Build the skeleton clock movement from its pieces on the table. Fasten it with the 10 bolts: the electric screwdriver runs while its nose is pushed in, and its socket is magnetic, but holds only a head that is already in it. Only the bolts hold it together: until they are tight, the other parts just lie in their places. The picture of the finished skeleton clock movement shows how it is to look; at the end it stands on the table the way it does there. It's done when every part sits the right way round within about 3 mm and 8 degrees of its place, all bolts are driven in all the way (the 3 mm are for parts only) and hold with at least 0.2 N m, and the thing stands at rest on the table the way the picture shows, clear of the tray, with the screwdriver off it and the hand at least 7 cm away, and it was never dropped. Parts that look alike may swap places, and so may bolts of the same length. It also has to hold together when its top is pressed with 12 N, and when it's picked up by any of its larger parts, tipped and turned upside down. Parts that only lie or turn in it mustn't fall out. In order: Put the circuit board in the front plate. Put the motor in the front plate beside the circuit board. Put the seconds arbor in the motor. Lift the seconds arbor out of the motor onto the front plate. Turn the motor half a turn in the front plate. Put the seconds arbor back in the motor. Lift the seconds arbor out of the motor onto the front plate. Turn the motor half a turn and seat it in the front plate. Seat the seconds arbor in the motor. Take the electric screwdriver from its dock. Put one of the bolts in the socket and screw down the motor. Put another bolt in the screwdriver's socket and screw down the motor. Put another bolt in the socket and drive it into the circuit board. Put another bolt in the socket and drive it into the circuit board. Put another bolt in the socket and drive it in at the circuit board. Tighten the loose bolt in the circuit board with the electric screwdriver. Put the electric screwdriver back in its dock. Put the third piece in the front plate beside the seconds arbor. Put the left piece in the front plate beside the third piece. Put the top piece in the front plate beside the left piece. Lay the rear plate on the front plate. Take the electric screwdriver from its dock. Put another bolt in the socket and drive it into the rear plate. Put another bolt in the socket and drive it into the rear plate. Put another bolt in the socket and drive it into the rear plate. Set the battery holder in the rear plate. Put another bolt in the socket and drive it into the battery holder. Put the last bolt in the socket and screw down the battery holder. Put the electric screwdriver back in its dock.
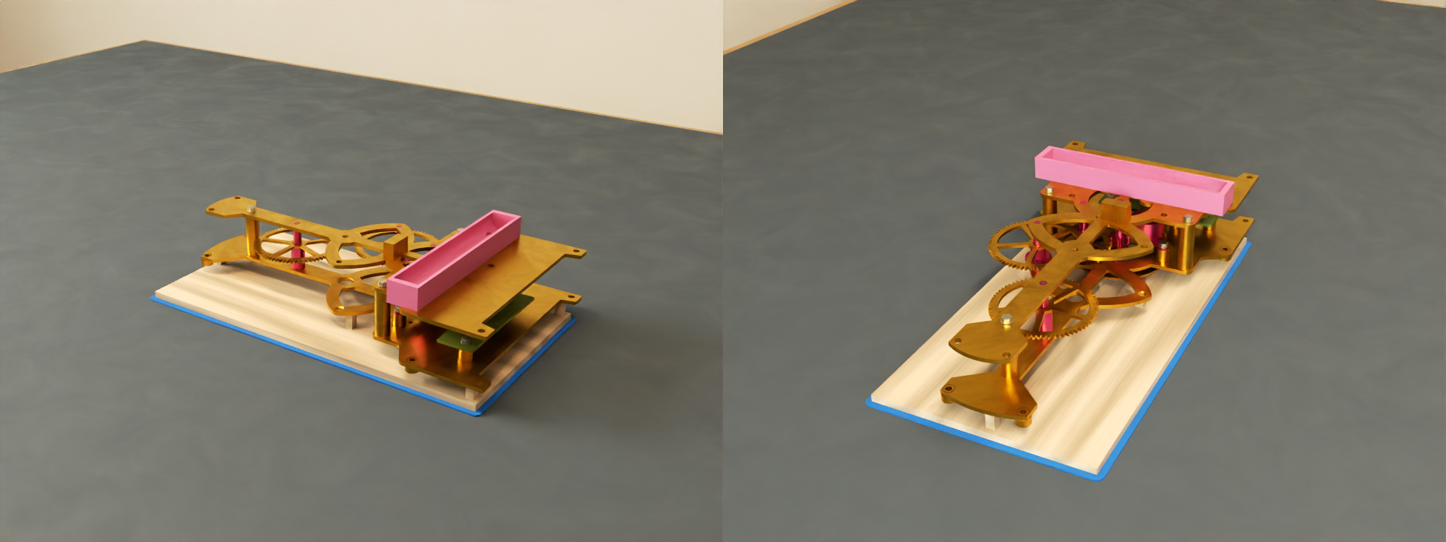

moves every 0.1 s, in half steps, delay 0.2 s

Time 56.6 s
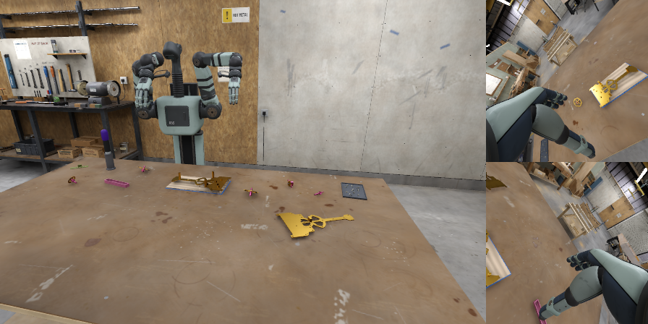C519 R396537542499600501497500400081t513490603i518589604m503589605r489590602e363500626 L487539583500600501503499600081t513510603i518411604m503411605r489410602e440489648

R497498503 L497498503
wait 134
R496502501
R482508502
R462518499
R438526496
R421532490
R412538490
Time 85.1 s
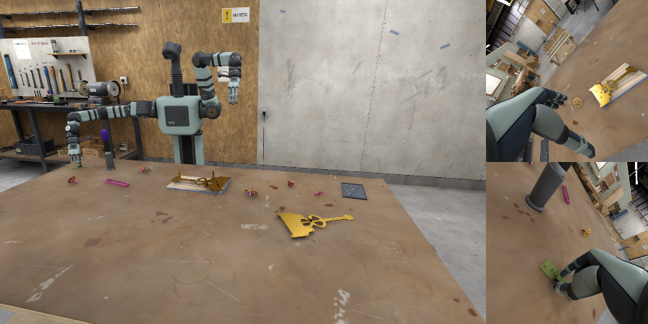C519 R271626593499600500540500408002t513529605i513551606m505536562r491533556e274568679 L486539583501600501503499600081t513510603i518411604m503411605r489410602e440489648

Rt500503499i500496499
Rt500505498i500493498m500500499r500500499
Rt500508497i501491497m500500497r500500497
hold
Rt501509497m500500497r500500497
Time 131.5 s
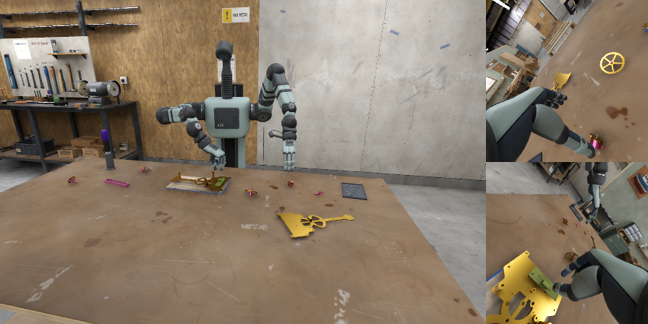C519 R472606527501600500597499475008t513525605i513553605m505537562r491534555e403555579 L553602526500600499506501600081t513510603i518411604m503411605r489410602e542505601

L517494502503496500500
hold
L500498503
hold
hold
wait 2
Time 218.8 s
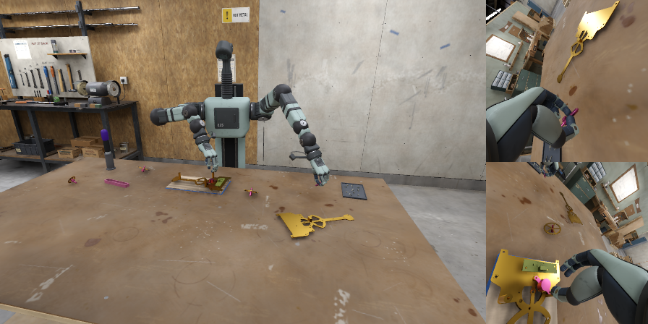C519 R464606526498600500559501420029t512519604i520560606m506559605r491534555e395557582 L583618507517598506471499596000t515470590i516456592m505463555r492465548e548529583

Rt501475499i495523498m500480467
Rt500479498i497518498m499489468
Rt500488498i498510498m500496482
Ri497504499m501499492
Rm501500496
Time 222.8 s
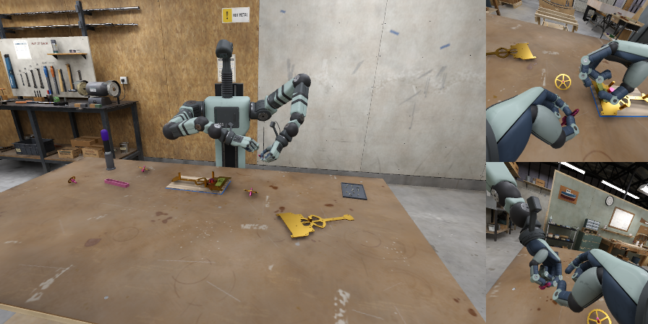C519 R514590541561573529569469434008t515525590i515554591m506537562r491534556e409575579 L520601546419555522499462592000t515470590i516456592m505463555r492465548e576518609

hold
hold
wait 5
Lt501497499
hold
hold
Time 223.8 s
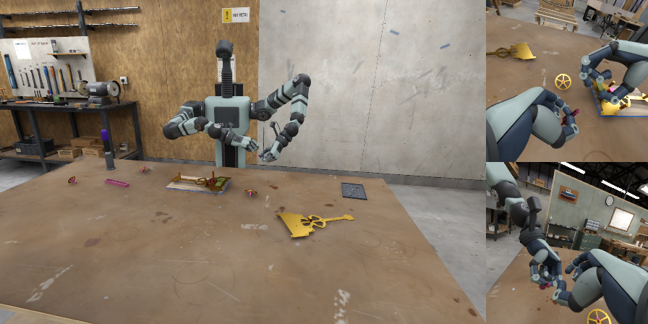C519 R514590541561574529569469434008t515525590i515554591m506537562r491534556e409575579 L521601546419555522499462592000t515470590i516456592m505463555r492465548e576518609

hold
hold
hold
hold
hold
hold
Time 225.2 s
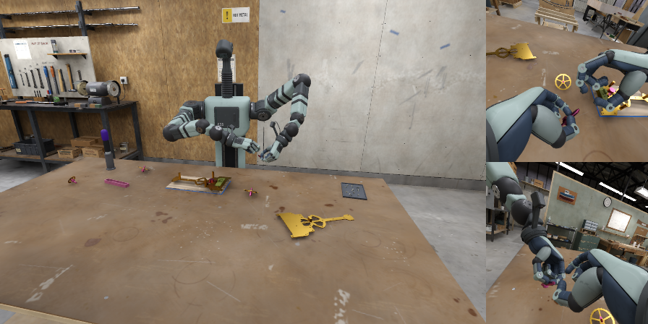C519 R516594543564573526566466433008t515525590i515554591m506537562r491534556e409579580 L520601546419555522499462592000t515470590i516456592m505463555r492465548e576518609

R504506504
hold
hold
hold
hold
hold
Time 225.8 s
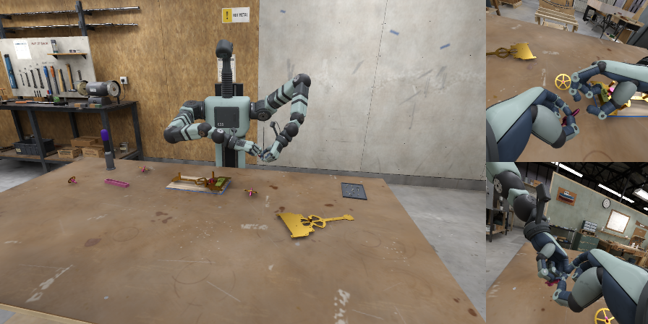C519 R517595544564573525566466433008t514525590i515554591m506537562r491534556e409580580 L521601546419555522499462592000t515470590i516456592m505463555r492465548e576518609

hold
hold
Li500503498
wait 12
R500500503500500497500
R507506504503500491500
R511514505504502487500
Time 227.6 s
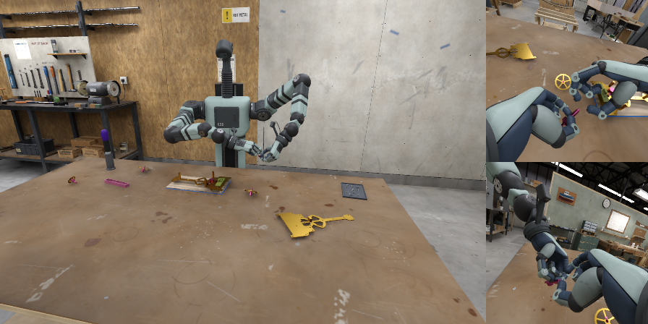C519 R517595544564573525566465433008t514525590i515554591m506537562r491534556e409580580 L521601546419555522499462592000t515470590i516456592m505463555r492465548e576518609

R513516507503502491500
R510514507
R506508506
hold
hold
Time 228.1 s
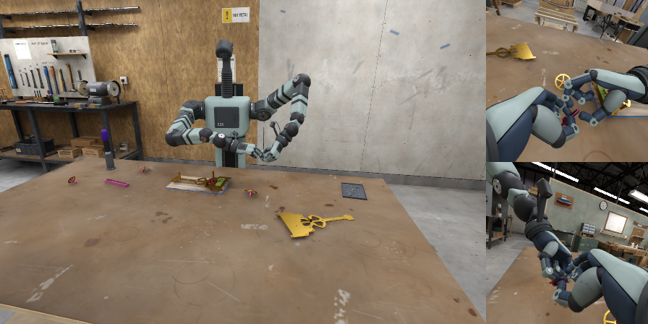C519 R521599545568568526563463432008t515525590i515554591m506537562r491534556e411585581 L521601546419555522499462592000t515470590i516456592m505463555r492465548e576518609

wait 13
Rt500502500i500498500
Rt500505500i500495500
hold
Ri501495500
Rt500497500i501495500
Rt500496500i501495500
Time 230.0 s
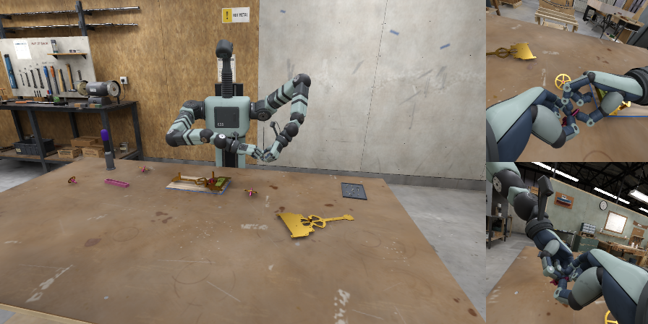C519 R521599545568568526563463432002t515529590i515550592m506537562r491534556e411585581 L521601546419555522499462592000t515470590i516456592m505463555r492465548e576518609

Ri500495500 L497498503
Rt500501500i500499500
Rt500505499i500498499m500500499r500500498
Ri500498498m500500497 Lt500496498
Rt500504499r500500497
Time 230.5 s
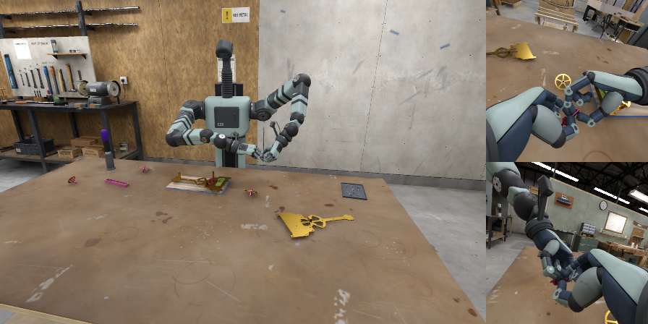C519 R521599545568568526563463432002t515526590i516544592m506537562r491534555e411585581 L520601546419555522499461592000t515470590i516456592m505463555r492465548e576518609

Ri501497499m500500497
Rm500500497r500500498 Li501504498
Rr500500498
Rt500503499i500497498m500500498
Rr500501498
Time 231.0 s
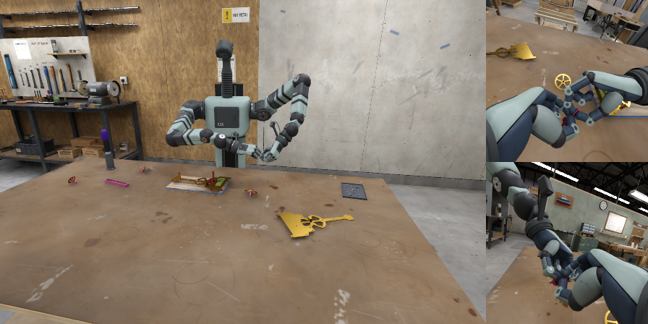C519 R521599545568568526563463432000t514529590i516544592m506537557r491534552e411585581 L520601546419555522499461592000t515470590i516456592m505463555r492465548e576518609

hold
hold
hold
hold
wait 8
Lt500498499i500502499
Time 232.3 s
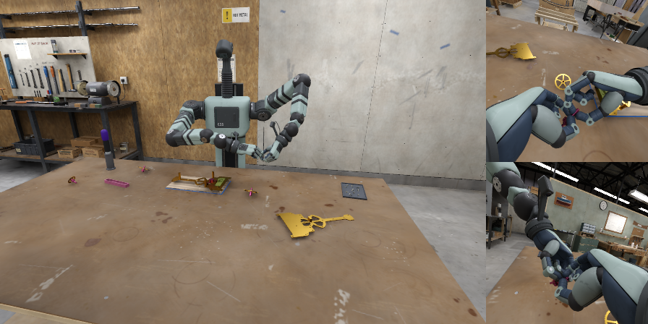C519 R521599545568568526563463432000t514529590i516544592m506537556r491535550e411585581 L520601546419555522499461592000t515470590i516456592m505463555r492465548e576518609

Lt501500500i500501500
Lt500501500i500499500
Rt501503499 Lt500501500
Lt500501500i500498500
Ri501496498 Lt500502500i500498500
Lt500505500i500495500
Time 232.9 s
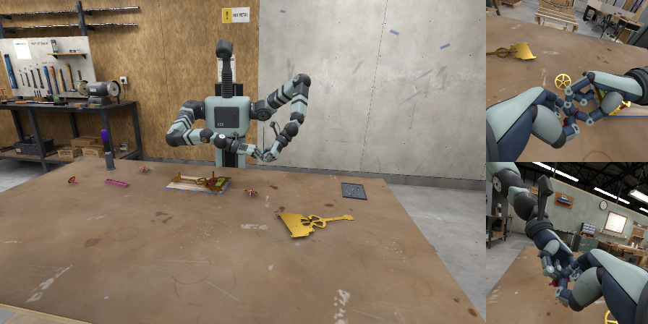C519 R521599545568568526563463432000t515529590i516544592m506537556r491535550e411585581 L520601546419555522499462592000t515471591i516455592m505463555r492465548e576518609

Lt499506500i499492500m500500503r500501503
Lt499503500m500500505r500501504
Ri500497498 Lm500500505r500501505
Lt500499500i499498500m500500504r500501504
hold
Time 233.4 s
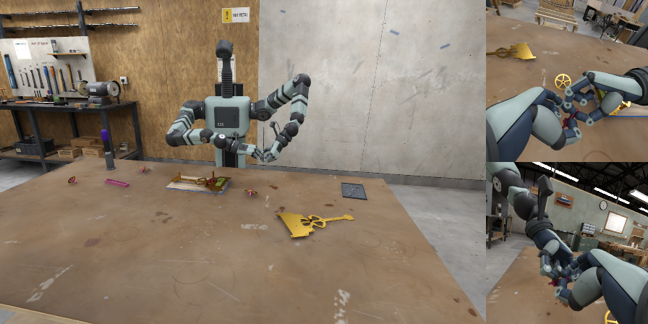C519 R521599545568568526563463432000t515529590i516544592m506537556r491535550e411585581 L520601546419555522499462592008t515476591i515447592m505464559r492466552e576518609

hold
Lr500500501
hold
L500496503
L507492501
L517488497
L528480494
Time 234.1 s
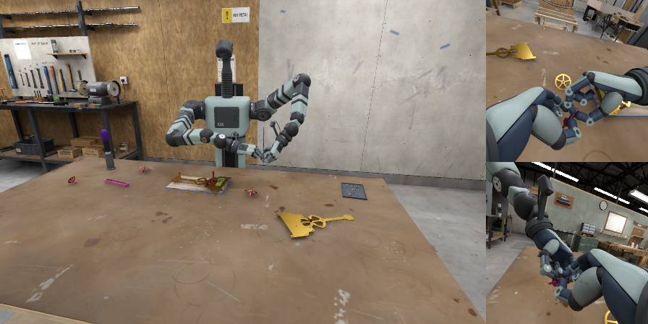C519 R521599545568568526563463432000t515529590i516544592m506537556r491535550e411585581 L522600545419555522499462592008t515475591i515446592m505464562r492466555e577518609

L534476491
L528478494
L520482497
L510490498
L501496501
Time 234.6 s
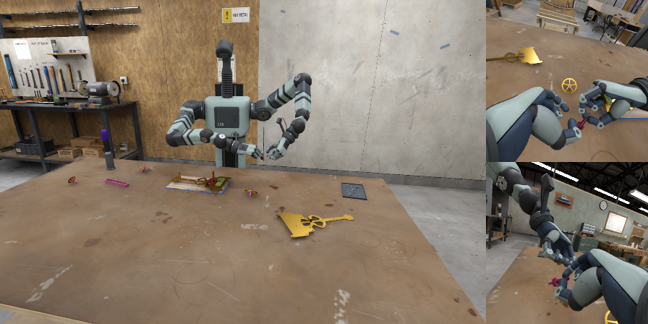C519 R521599545568568526563463432000t515529590i516544592m506537556r491535550e411585581 L529595543419555522499462592008t515475591i515446592m505464562r492466555e578517613

hold
hold
hold
hold
L499498501
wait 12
Rt500504498
hold
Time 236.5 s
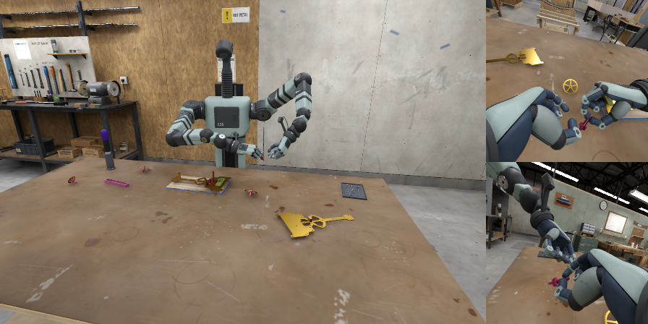C519 R521599545568568526563463432000t515529590i516544592m506537556r491535550e411585581 L529595543419555522499462592008t515475591i515446592m505464562r492466555e579517613

hold
hold
hold
hold
hold
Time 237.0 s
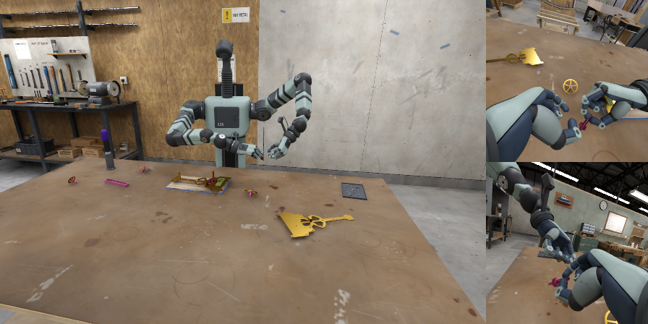C519 R521599545568568526563463432000t514529590i516544592m506537556r491535550e411585581 L529595543419555522499462592008t515475591i515446592m505464562r492466555e579517613

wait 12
R494498500 L494500500497502497500
R487498499499502504500 L489502497491504495500
R477498498497504509500e487496499 L480504489484508490500
R465498496495506514500 L471506484476512488500
R453498494493508519500t501503499 L464508477470516485500
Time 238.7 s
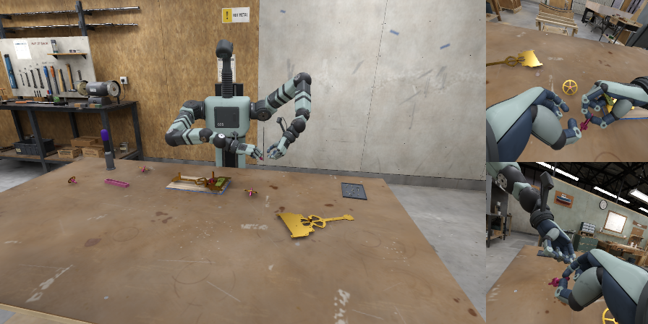C519 R519599544567570525563464431000t514529590i516544592m506537556r491535550e409584581 L527596542422559521501467595008t515475591i515446592m505464562r492466555e577517611

R446494490491510521500 L454508470463520481500
R438494487491512524500 L446510464456522477500
R430494483489514529500e470462499 L438514463451524473500
R425496480489514531500 L433516463447528471500
R423496482489514531500 L433518463444528471500
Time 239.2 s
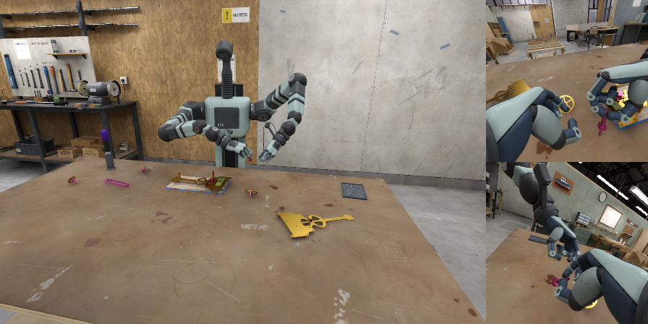C519 R501599540549586511563473427000t515529590i516544592m506537556r491535550e400576581 L513601532441580507520506598008t515475591i515446592m505464562r492466555e567517602

R422498486489514531500 L436518466446528473500
R422498489488514533500e476464505 L434520465447528471500
R422498486488514533500 L434520462447528471500
R423498485489516531500 L434520459446528473500
R428496486489514531500 L437520462447526474500
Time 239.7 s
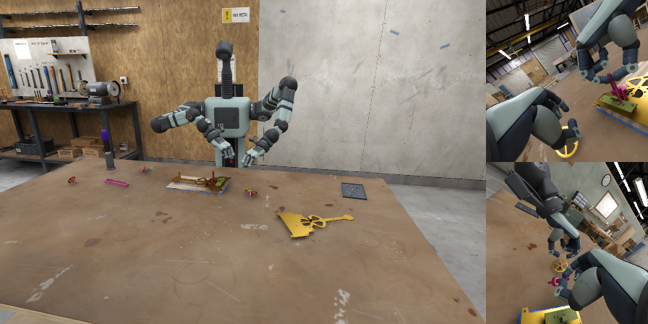C519 R481599535525597498559483421000t515529590i516544591m506537556r491535550e393565582 L498606521460589480548539579008t515475591i515446592m505464562r492466555e553522589

R439496488489512529500 L444520469451524476500
R447498491491510524500 L454518475460520478500
R457502492493510519500 L463514481467518482500
R472508495496508513500e499482501 L471512484474514486500
R486518497 L479510488479510491500
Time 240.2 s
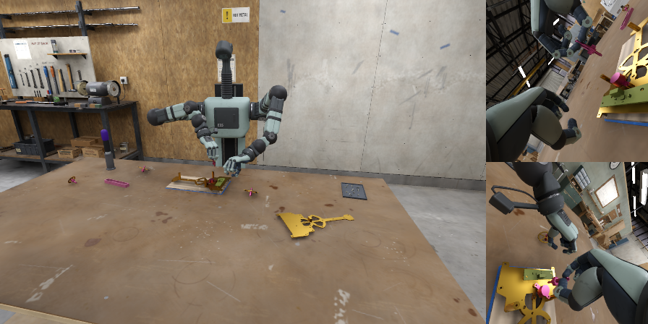C519 R464599532501599488553489416000t515529590i516544591m506537556r491535550e390557584 L484611512471582452571553546008t515475591i515446592m505464562r492466555e541532580

R496518501500500503500 L487504493484508493500
L494502497
R501502501
hold
hold
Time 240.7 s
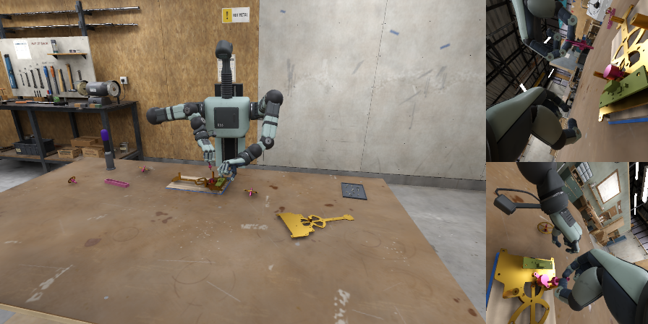C519 R462603531498599488553491415000t515529590i516544591m506537556r491535550e389557584 L480612509472578444577553536008t515475591i515446592m505464562r492466555e538535578

R500498503
hold
hold
hold
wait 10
R501502501497500500500
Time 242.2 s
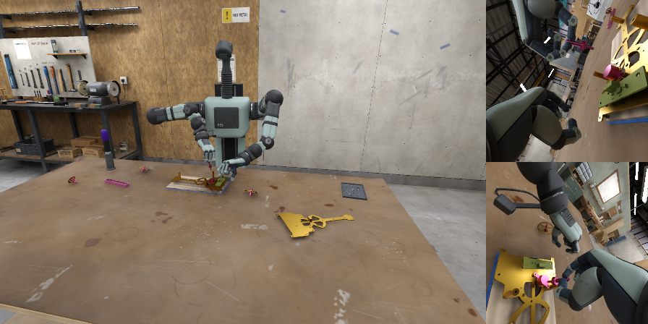C519 R462603531498599488553491415000t515529590i516544591m506537556r491535550e389557584 L480612509472578444577553536008t515475591i515446592m505464562r492466555e538535578

R503510503
R503522503497500500500
R501534501
R500542500
R501542501
R500534503
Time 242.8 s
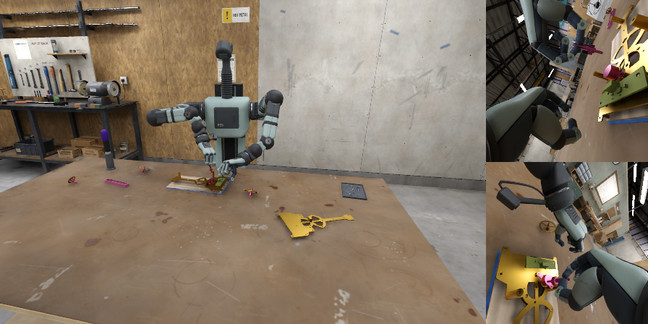C519 R463610531498599486553489416000t515529590i516544591m506537556r491535550e389561584 L480612510472578444577553536008t515475591i515446592m505464562r492466555e538535578

R500524503t500504499
R501516501
Rt500504498e503514500
hold
hold
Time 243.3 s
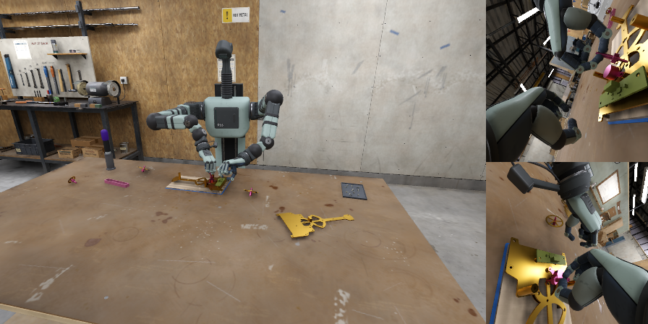C519 R463616531498599486552489416000t514529591i516544591m506537556r491535550e388565584 L480612510472578444577553536008t515475591i515446592m505464562r492466555e538535578

R500498503
hold
hold
hold
hold
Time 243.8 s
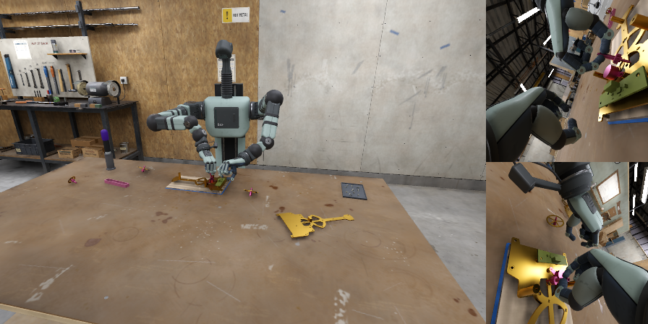C519 R463616531498599486553489416000t514529591i516544591m506537556r491535550e388565585 L480612510472578444577553536008t515475591i515446592m505464562r492466555e538535578

hold
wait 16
R500498503499500501500
R500498503494500503500
R501498501492500506500i500497499
R500498503489500509500
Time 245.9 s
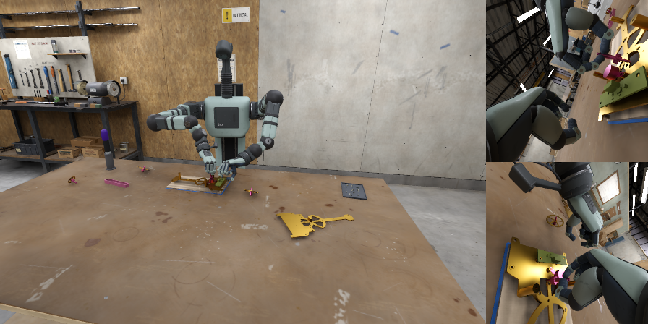C519 R463616531496599483553488416000t514529590i516544592m506537556r491535550e388565584 L480612509472578444577553536008t515475591i515446592m505464562r492466555e538535578

R500498503485500510500
R500500503482502513500
R501500504482502513500
R500498503485500510500
R499500504489500509500i501496498
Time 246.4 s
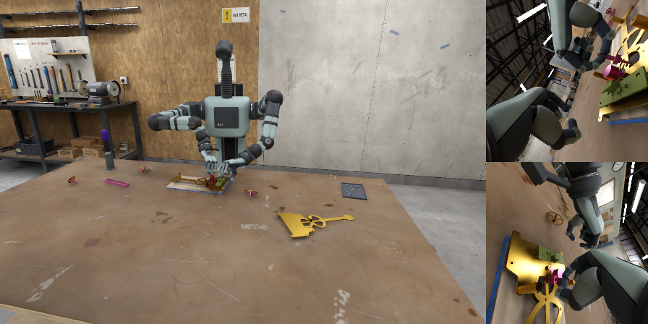C519 R463616531486594470554481418000t514530590i516544592m506537556r491535550e391564583 L480612510472578444577553536008t515475591i515446592m505464562r492466555e538535578

R499500504490500507500
R500500503493500504500
hold
hold
hold
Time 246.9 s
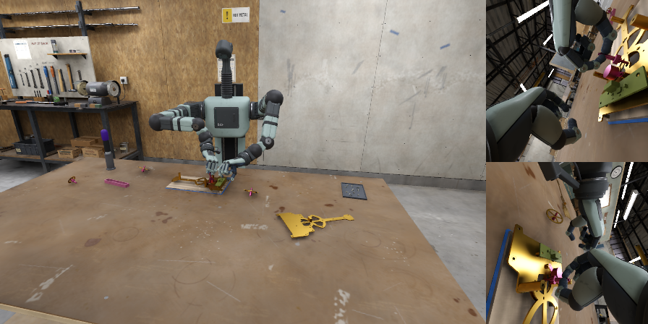C519 R462617530482591464555479419000t514530590i516544592m506537556r491535550e392564583 L480612510472578444577553536008t515475591i515446592m505464562r492466555e538535578

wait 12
Rt501503499
hold
hold
hold
hold
hold
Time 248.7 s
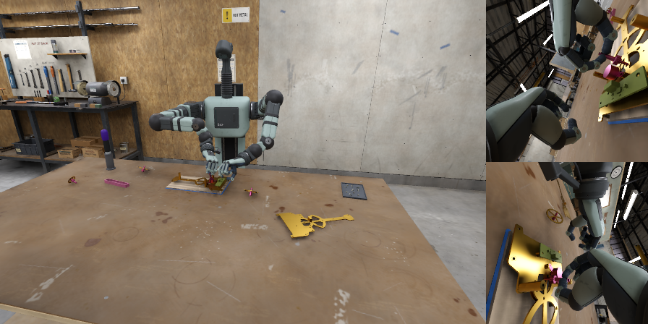C519 R462617530482591464555479419000t515529591i516543592m506537556r491535550e392564583 L480612510472578444577553536008t515475591i515446592m505464562r492466555e538535578

R500498503499500501500
R501498504496500504500
R503498506492500506500
R503498503487502507500
R503498503487502507500
R503496503489500509500
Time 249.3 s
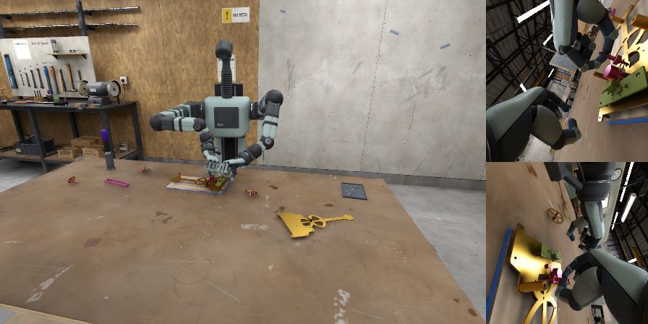C519 R462616530477588458555476420000t515529591i516543592m506537556r491535550e394564582 L480612510472578444577553536008t515475591i515446592m505464562r492466555e538535578

R501496504490500507500
R501498504492500506500
hold
R500498503499500501500
Re500508500
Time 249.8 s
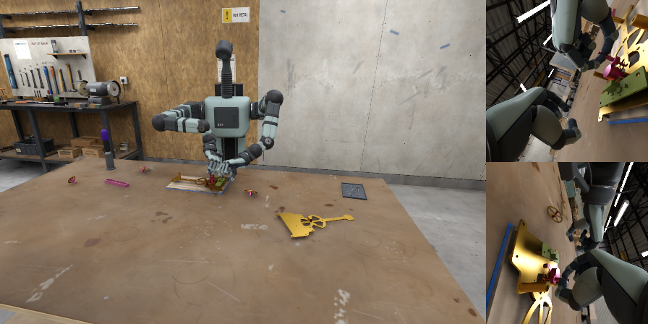C519 R462616530473584452556474422000t515529591i516543592m506537556r491535550e396564581 L480612510472578444577553536008t515475591i515446592m505464562r492466555e538535578

hold
L500498503
hold
hold
hold
hold
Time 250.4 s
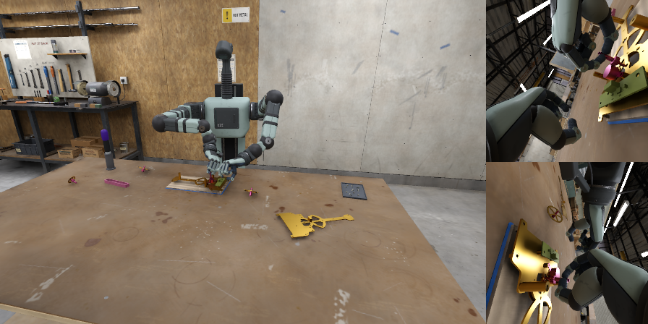C519 R462616530473583452556474422000t515529591i516543592m506537556r491535550e396565581 L480612510472578444577553536008t515475591i515446592m505464562r492466555e538535578

hold
hold
hold
hold
hold
hold
hold
hold
hold
hold
hold
hold
hold
hold
hold
hold
hold
R497498506
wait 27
Rt501503499
hold
hold
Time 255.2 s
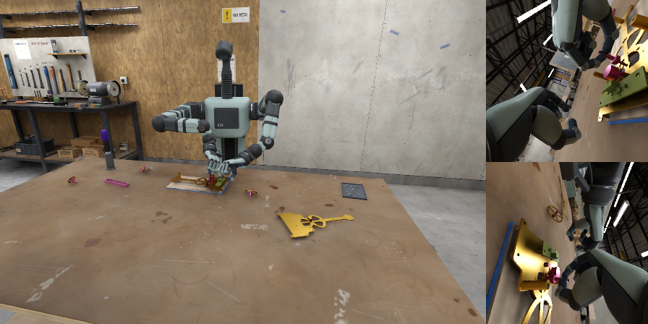C519 R462616531473583452556474422000t515529591i516543592m506537556r491535550e396565581 L480612510472578444577553536008t515475591i515446592m505464562r492466555e538535578

hold
R499498504
R497498503
R497498503t501504498
R497498503
